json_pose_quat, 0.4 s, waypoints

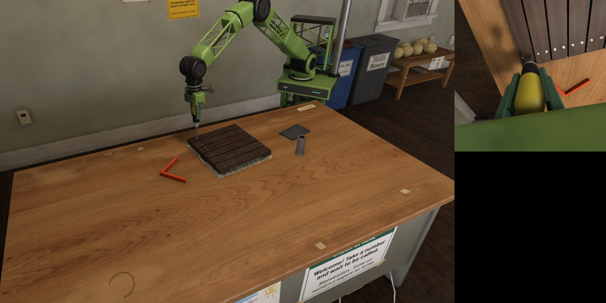R 1010 -254 169, 0 0 -100, 51 86 -1, 33. Base. Camera 2145 478 876, -74 -37 -56, -44 90 -1
{"arm": {"position": [1.010, -0.254, 0.169], "rotation": [0.000, -0.266, -0.964, 0.003], "gripper": 0.033}, "base": [0.000, 0.000, 0.000]}

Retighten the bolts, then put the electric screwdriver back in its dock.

{"arm": {"position": [1.010, -0.254, 0.164], "gripper": 0.000}}
